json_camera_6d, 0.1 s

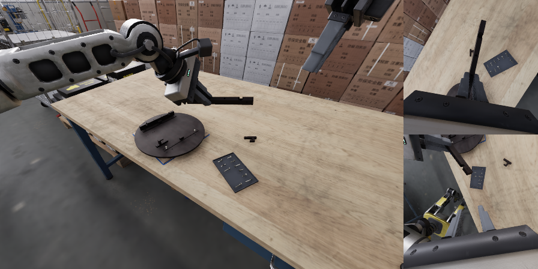R 208 -130 295, -26 79 56, 67 -27 69, 34. L 13 -98 437, 57 32 75, -16 95 -28, 9. Base. Head -13 40. Camera 469, 0 -77 -64
{"right": {"position": [0.208, -0.130, 0.295], "rotation": [-0.697, -0.555, 0.454, 0.668, -0.272, 0.693], "gripper": 0.034}, "left": {"position": [0.013, -0.098, 0.437], "rotation": [0.802, -0.038, -0.596, -0.164, 0.946, -0.280], "gripper": 0.009}, "base": [0.000, 0.000, 0.000], "head": [-0.225, 0.699]}

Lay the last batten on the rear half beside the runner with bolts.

{"right": {"position": [0.208, -0.129, 0.295], "rotation": [-0.697, -0.554, 0.454, 0.668, -0.272, 0.693], "gripper": 0.034}, "left": {"position": [-0.011, -0.096, 0.460], "rotation": [0.846, -0.161, -0.508, -0.059, 0.920, -0.388], "gripper": 0.005}, "base": [0.000, 0.000, 0.000], "head": [-0.225, 0.698]}
